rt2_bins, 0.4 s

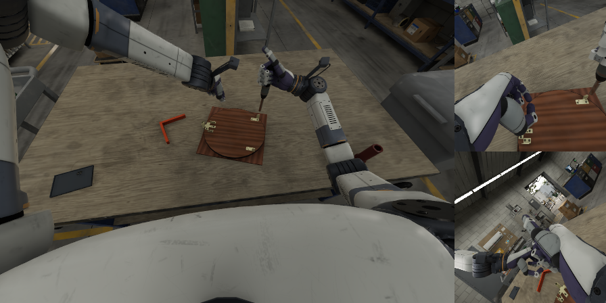R 584 -166 283, -29 95 9, 95 27 17, 0, tips 68 94 80, 22 35 64, 5 32 59, -11 29 55, -27 35 67. L 607 -57 178, 0 -34 -94, -100 -1 0, 0, tips 18 -38 106, 19 -57 108, 6 -43 74, -10 -40 66, -21 -39 59. Base. Camera 116 -9 605, 49 -6 -87, -13 -99 0

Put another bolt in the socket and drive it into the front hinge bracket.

0 129 128 159 128 128 128 255 128 128 128 128 128 128 128 128 128 128 128 128 128 128 128 128 128 128 128 128 128 255 128 128 128 128 128 128 128 128 128 128 128 128 128 128 128 128 128 128
